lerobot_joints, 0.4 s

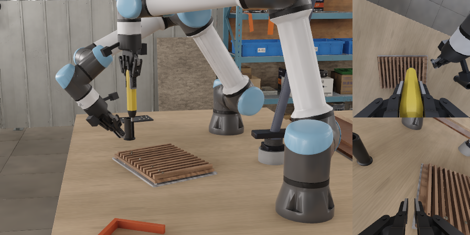R joints 16 35 81 77 90 -22, 525 -152 88, -61 -17 -78, -53 82 23, 12. L joints 34 15 82 96 90 55, 483 -22 291, 0 0 -100, 36 -93 0, 29. Camera 570 1568 539, -14 -96 -23, -99 15 0
{"right_j1.pos": 15.6, "right_j2.pos": 35.0, "right_j3.pos": 81.2, "right_j4.pos": 76.8, "right_j5.pos": 90.1, "right_j6.pos": -21.6, "right_grip.pos": 14, "left_j1.pos": 33.8, "left_j2.pos": 14.6, "left_j3.pos": 81.7, "left_j4.pos": 96.3, "left_j5.pos": 90.5, "left_j6.pos": 55.0, "left_grip.pos": 34}

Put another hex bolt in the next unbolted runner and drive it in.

{"right_j1.pos": 5.4, "right_j2.pos": 28.0, "right_j3.pos": 91.7, "right_j4.pos": 87.5, "right_j5.pos": 92.5, "right_j6.pos": -45.8, "right_grip.pos": 14, "left_j1.pos": 34.5, "left_j2.pos": 19.0, "left_j3.pos": 80.9, "left_j4.pos": 100.4, "left_j5.pos": 90.4, "left_j6.pos": 55.7, "left_grip.pos": 23}
